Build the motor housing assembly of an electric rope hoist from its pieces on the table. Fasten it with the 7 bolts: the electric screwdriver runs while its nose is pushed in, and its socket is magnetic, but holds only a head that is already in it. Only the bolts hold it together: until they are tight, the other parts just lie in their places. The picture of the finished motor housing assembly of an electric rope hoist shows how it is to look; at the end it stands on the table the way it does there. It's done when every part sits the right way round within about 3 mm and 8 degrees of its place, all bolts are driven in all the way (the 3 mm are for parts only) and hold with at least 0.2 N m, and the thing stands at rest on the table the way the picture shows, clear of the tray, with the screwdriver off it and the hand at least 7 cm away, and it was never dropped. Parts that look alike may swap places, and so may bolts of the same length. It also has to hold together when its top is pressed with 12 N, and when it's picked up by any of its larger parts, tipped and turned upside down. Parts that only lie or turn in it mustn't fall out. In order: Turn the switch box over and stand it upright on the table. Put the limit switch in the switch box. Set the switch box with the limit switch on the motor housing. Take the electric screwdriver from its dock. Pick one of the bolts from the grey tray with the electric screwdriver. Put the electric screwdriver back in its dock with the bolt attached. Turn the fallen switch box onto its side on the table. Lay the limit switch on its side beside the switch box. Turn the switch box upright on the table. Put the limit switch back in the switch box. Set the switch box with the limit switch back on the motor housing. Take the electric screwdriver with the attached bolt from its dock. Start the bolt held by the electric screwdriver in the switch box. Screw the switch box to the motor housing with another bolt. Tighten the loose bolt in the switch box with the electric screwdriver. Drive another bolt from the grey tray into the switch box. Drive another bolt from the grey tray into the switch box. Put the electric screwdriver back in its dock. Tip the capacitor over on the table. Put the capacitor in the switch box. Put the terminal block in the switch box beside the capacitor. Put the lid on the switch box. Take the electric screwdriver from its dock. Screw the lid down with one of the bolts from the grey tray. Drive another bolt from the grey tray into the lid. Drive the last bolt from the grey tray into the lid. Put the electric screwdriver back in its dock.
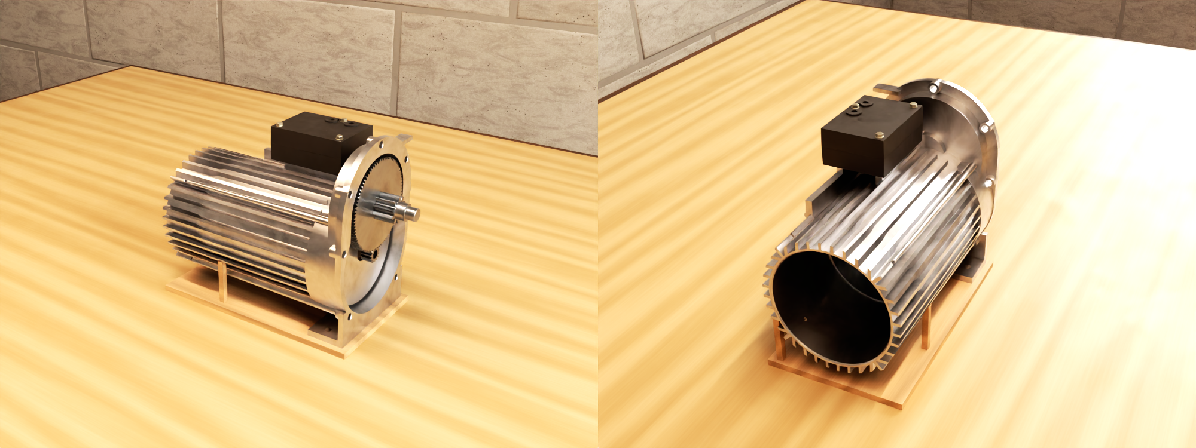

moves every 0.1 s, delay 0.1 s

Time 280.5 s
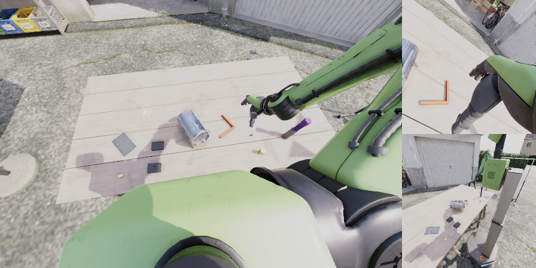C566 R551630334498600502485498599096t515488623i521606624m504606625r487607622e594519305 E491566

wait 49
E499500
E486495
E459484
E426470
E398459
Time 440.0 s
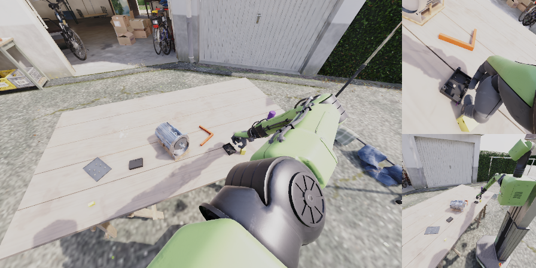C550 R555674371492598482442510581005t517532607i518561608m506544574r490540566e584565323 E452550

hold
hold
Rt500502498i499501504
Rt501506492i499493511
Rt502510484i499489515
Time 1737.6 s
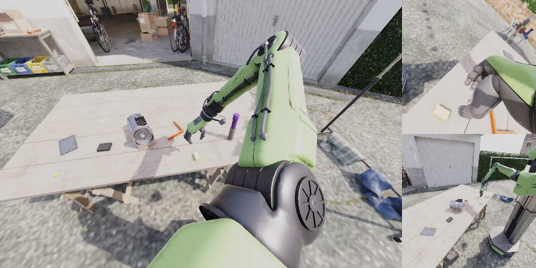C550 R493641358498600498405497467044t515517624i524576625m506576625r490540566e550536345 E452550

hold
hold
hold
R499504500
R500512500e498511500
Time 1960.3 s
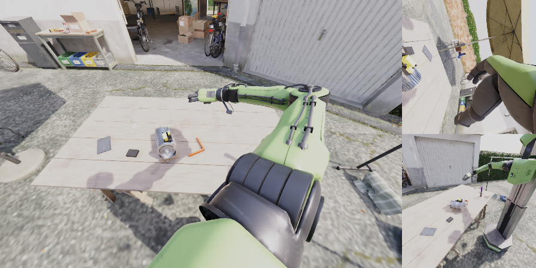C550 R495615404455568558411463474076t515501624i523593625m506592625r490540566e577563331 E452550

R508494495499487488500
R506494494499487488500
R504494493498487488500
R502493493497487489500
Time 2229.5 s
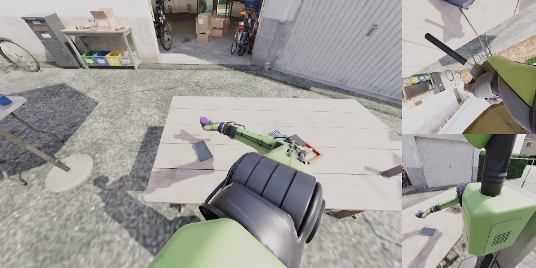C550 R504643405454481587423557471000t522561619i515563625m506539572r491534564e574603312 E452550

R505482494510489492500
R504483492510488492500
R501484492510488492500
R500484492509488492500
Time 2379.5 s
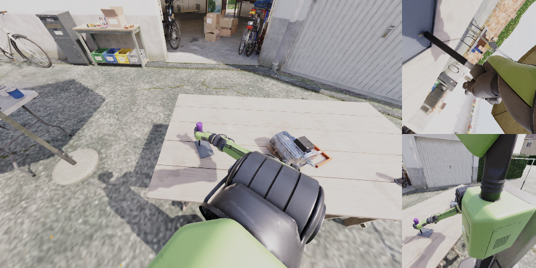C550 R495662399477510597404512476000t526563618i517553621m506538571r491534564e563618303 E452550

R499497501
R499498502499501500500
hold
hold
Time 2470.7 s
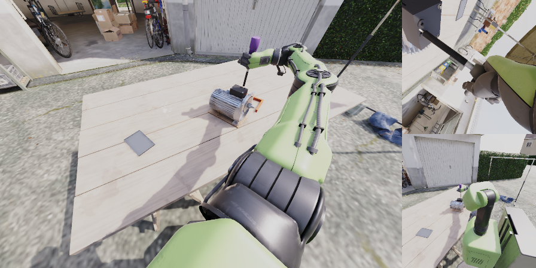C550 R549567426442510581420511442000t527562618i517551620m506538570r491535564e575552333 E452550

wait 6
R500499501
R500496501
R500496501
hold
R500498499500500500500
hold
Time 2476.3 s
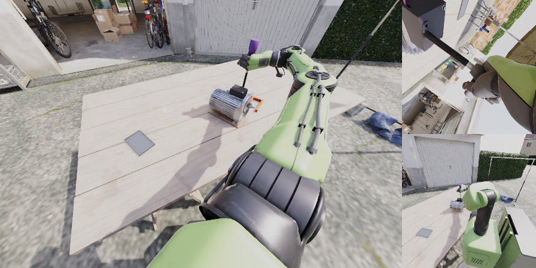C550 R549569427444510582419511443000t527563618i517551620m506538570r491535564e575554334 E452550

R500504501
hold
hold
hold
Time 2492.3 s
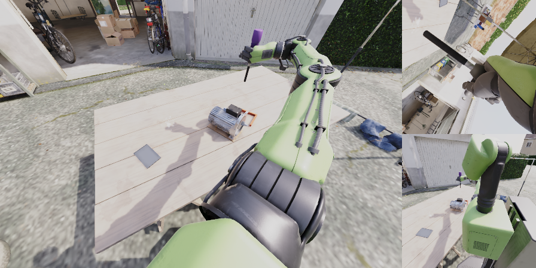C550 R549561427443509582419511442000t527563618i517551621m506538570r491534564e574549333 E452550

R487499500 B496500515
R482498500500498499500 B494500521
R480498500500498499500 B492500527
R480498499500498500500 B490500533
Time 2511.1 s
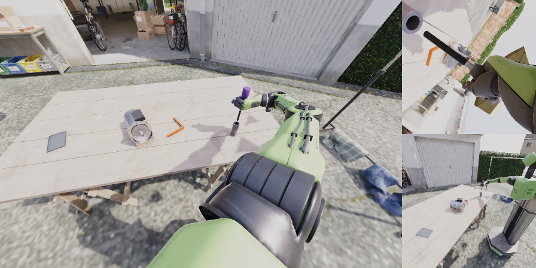C550 R546615409433509573428512432000t527563618i517551620m506538570r491535563e578576326 E452550

hold
hold
hold
Ri503484492
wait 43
Rt493519487
hold
Rt493519488
Rt493518489
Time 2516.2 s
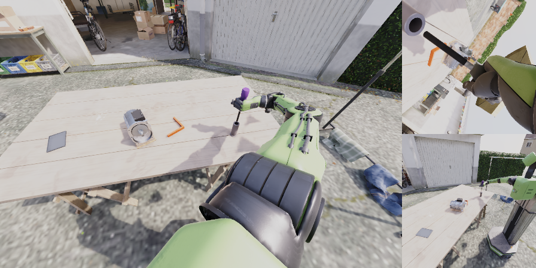C550 R546616409433510574427512433000t527564618i517551621m506538570r491535563e578576326 E452550

Ri503483491
Rt493519488
hold
Ri503484492
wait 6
R500500499
R501501498
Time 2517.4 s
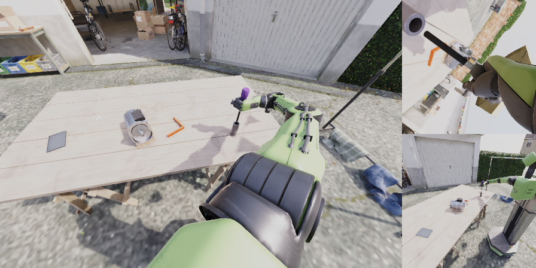C550 R546616409433510574427512433000t527563618i517551620m506538570r491535563e578576326 E452550

R501504498500501500500
R501506499500502500500
hold
hold
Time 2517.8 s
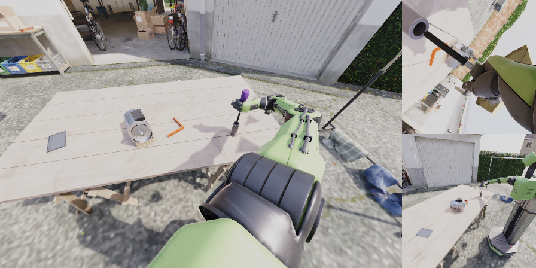C550 R546618408434510575426512434000t527563618i517551620m506538570r491535563e578578325 E452550

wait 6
R500500500
R500505500
R500512499e500512500
R500519500e500519500
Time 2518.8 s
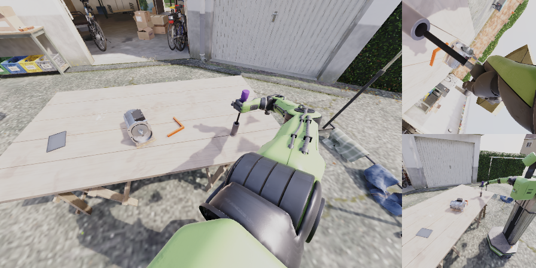C550 R546618409435510575426513434000t527563618i517551620m506538570r491535563e578578325 E452550

R500524500e500525500
R500528500e500529501
R500528500e500530501
R500526501e500530502
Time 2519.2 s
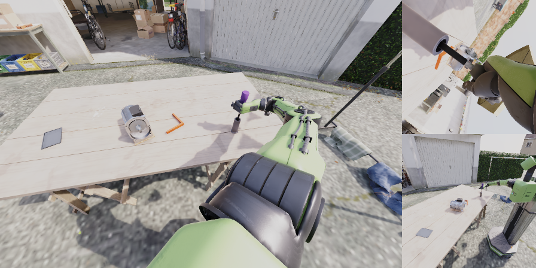C550 R546620408435509576426513434000t527563618i517551620m506538570r491535563e578579324 E452550

R500522501e500527503
R500517501e500522503
R500508501e500513503
R500501501
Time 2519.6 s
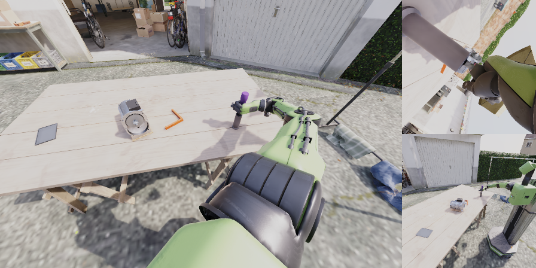C550 R546620408435509576425513435000t527563618i517551620m506538570r491535563e578579324 E452550

hold
hold
hold
hold
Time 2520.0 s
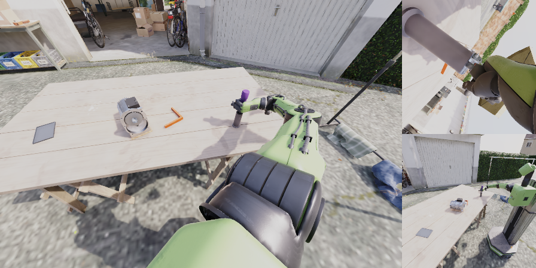C550 R546618408435510575426513434000t527563618i517551620m506538570r491535563e578578325 E452550

hold
hold
R500501500499501499500
R500503501
R500502500
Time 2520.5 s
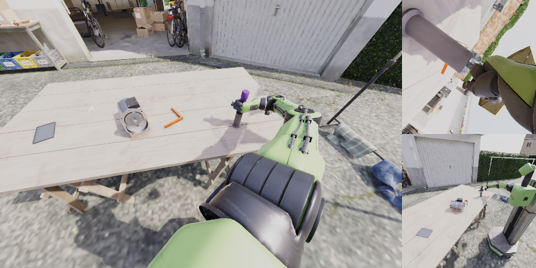C550 R546619409435510575426513434000t527563618i517551620m506538570r491535563e579578325 E452550

hold
hold
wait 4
R500500500500500500500
hold
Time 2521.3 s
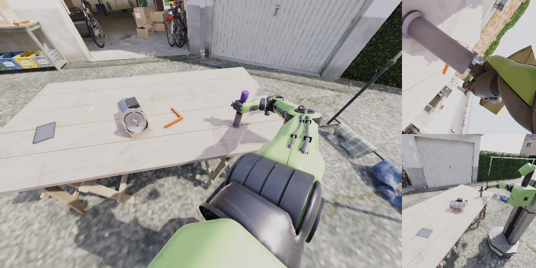C550 R546620409435510576425513435000t527563618i517551620m506538570r491535563e579578325 E452550

R500500501
hold
R499499500500501499500
R499499499
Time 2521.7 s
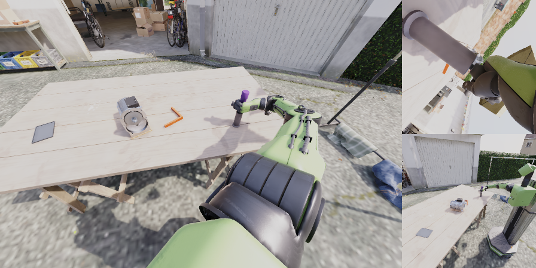C550 R547619409435510576425513435000t527563618i517551620m506538570r491535563e578578325 E452550

hold
hold
hold
hold
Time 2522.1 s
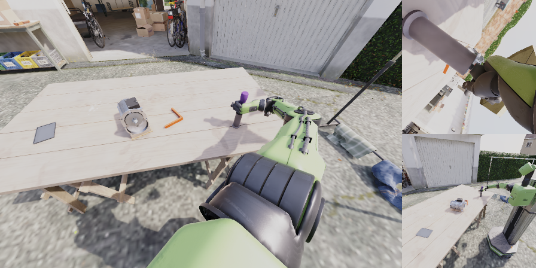C550 R546621409436510577425513436000t527563618i517551620m506538570r491535563e579579324 E452550

hold
R500499500499500500500
R501500501
R501502501499501500500
Rt493520487
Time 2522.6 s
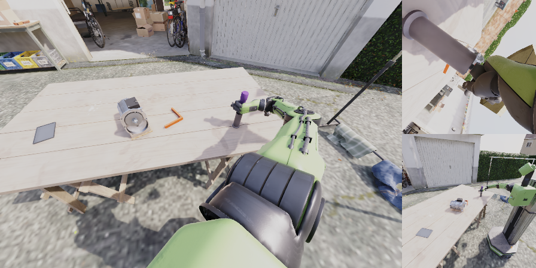C550 R547620409436510577425513436000t527563618i517551620m506538570r491535563e579579325 E452550

hold
R500499499
Rt493519487
hold
hold
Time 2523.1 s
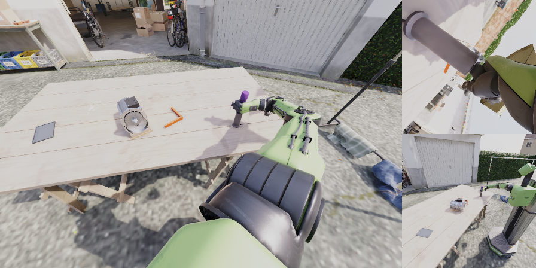C550 R547620409437510577424512436000t527564618i517551620m506538570r491535563e578579325 E452550

Rt493518489
hold
Rt493518488
hold
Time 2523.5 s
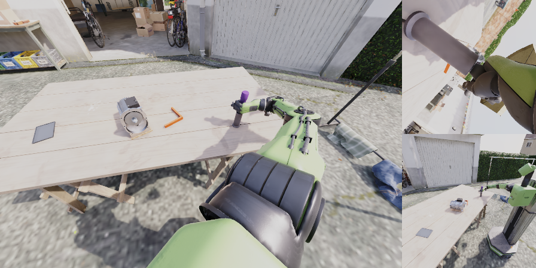C550 R547620409437510577424512436000t527563618i517551620m506538570r491535563e578579325 E452550

hold
R499499499
R499500498
hold
R500501499
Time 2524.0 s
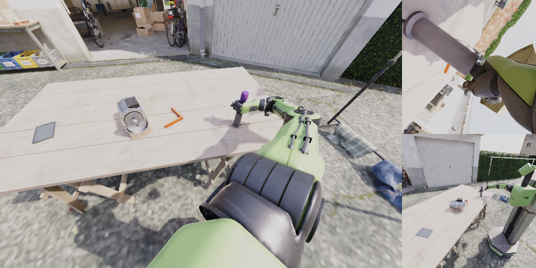C550 R547621409437510577424512436000t527564617i517551620m506538570r491535563e578579324 E452550

hold
hold
hold
hold
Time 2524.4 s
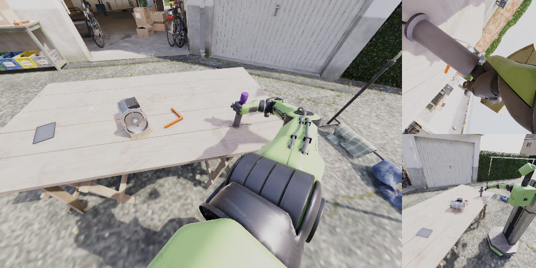C550 R547622409437510577424513437000t527564617i517551620m506538570r491535563e579580324 E452550

hold
Rt493517489
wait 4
R500500500
R500501501500501500500
R500502501i503483491
R500501500
hold
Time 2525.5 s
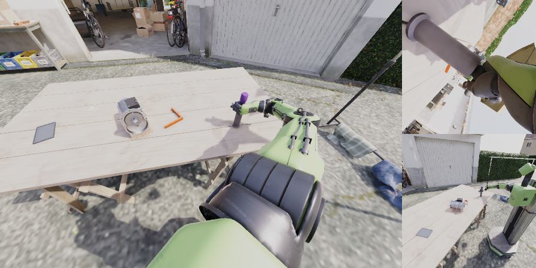C550 R547622409438510578423513437000t527564617i517551620m506538570r491535563e578580324 E452550

hold
hold
Rt492517489
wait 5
R500500500
hold
R500501500
R500501500
R501500500499501499500
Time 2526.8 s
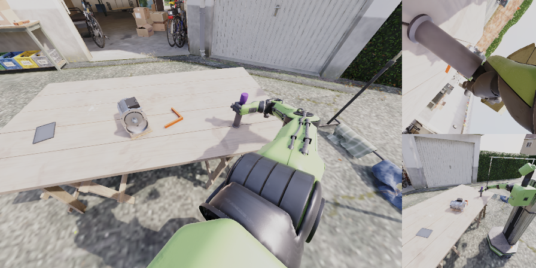C550 R547622409438510578423513437000t527564618i518551620m506538570r491535563e578580324 E452550

hold
R500499500500500500500
hold
hold
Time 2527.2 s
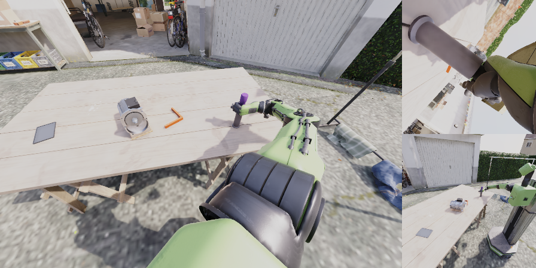C550 R547623409439510579422513438000t527564618i518551620m506538570r491535563e579581324 E452550

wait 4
Ri503483491
R500500500
R500501500
R500501500500500499500
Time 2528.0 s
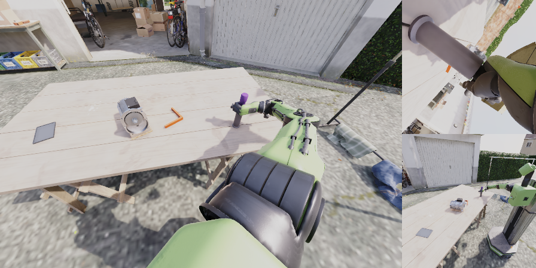C550 R547623409439510579422512438000t527564618i517551620m506538570r491535563e578581324 E452550

R500501500500501499500
hold
R500501500
hold
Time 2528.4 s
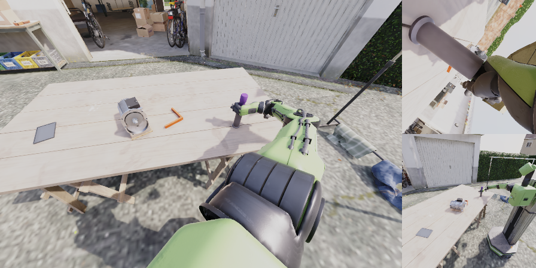C550 R547624410440510579422513439000t527564618i517551620m506538570r491535563e579581324 E452550

hold
hold
hold
hold
hold
hold
hold
hold
Rt492516490
hold
hold
Rt492517489
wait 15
R500501500t494515491i503487494r500501498
Rt493505498i501496500m500500504r500501499
Rt490475508i499518507m499507527r499499516
R500501500501499501500t489447510i501540507m498532549r497518546
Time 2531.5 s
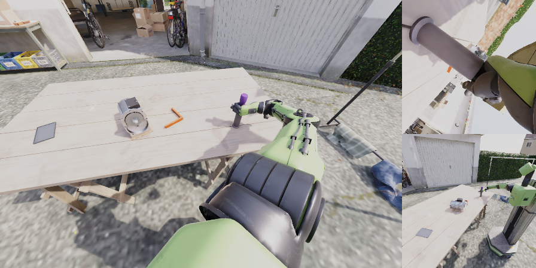C550 R547624410440511579422513439000t527563618i517551621m506538571r491535563e579581324 E452550

Rt489434506i503549502m498564547r495551556
Rt494448499i503528499m499558525r498565537
Rt498473495i503516496r500551510
R499500500t499487497m500512499r501524499
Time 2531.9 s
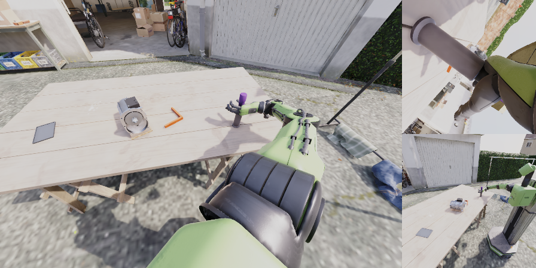C550 R547623410440510579422513439081t516500626i519598626m504594627r487580623e578581324 E452550

Rr500510498
hold
hold
R502500495500498500500r500501500
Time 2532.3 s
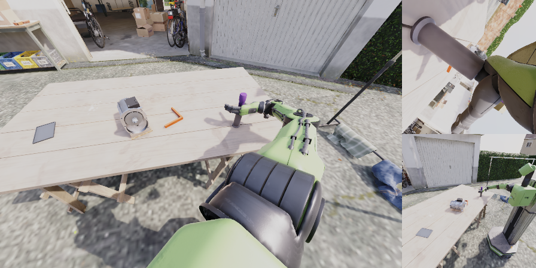C550 R547623410440510579422513439096t515488623i521602625m504606626r488606622e578581324 E452550

R506500489499495500500
R509500485499494500500
R510499485500494500500
R511498485500495500500
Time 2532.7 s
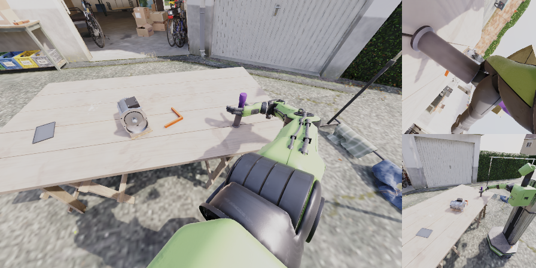C550 R549624405435511576425512434096t515488623i521602625m504606626r488607622e579581323 E452550

R511498486500495500500
R511499487500496500500
R512499487500496500500
R512498487500496500500
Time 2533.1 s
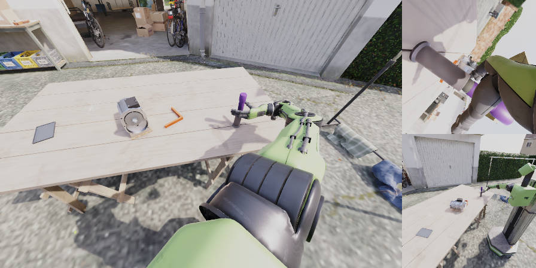C550 R554623399430511571430512429096t515488623i521602625m504606626r488607622e580580323 E452550

R512498488500497500500
R512498489500497500500
R512498488500497500500
R513498488
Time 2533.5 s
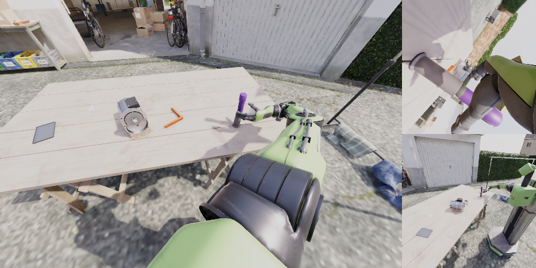C550 R560622394427511567434512426096t515488623i521602625m504606626r488607622e580580322 E452550

R513498489500498500500
R508499492
hold
hold
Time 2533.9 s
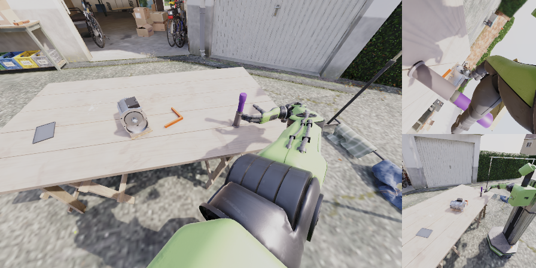C550 R565622389425511565436512424096t515488623i521602625m504606626r488607622e581580322 E452550

hold
hold
hold
hold
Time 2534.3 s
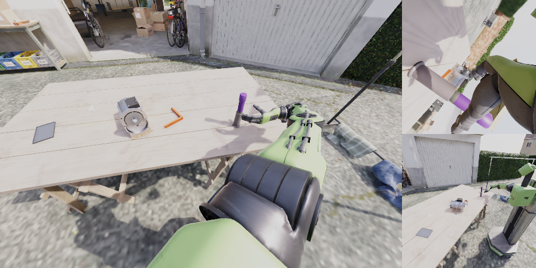C550 R565622389425511565436512424096t515488623i521602625m504606626r488607622e581580322 E452550

hold
hold
hold
hold
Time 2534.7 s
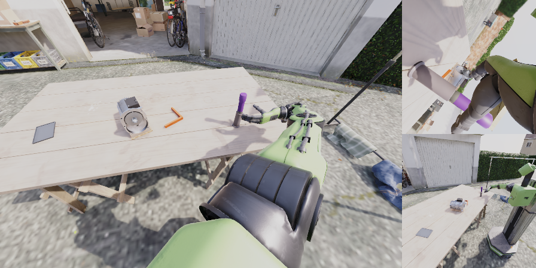C550 R565622389425511565436512424096t515488623i521602625m504606626r488607622e581580322 E452550

done
